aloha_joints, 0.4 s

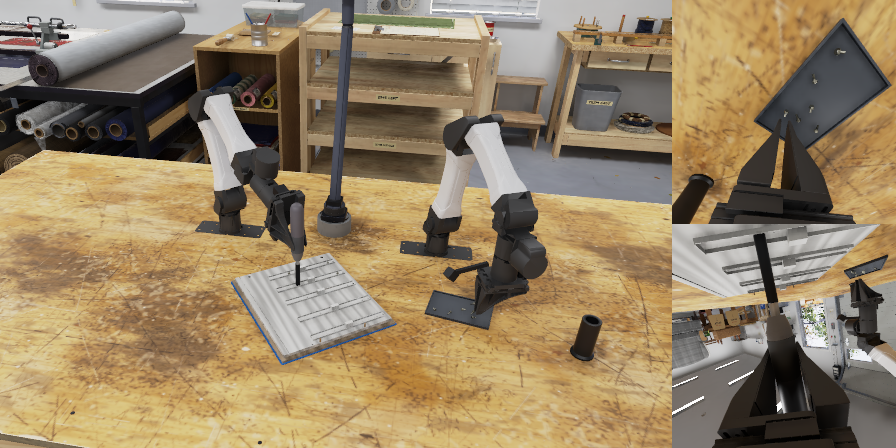R joints 45 -23 149 -19 89 0, 319 -34 136, 66 69 -30, -72 69 0, 31. L joints -26 11 113 56 90 81, 348 395 32, 0 0 -100, -96 -29 0, 9. Camera 1373 222 798, -86 -14 -49, -17 99 2
[-0.462, 0.196, 1.972, 0.976, 1.571, 1.405, 0.12, 0.794, -0.393, 2.601, -0.333, 1.560, -0.002, 0.41]

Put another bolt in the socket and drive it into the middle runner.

[-0.462, 0.201, 1.984, 0.959, 1.571, 1.405, 0.12, 0.794, -0.393, 2.601, -0.333, 1.560, -0.002, 0.35]
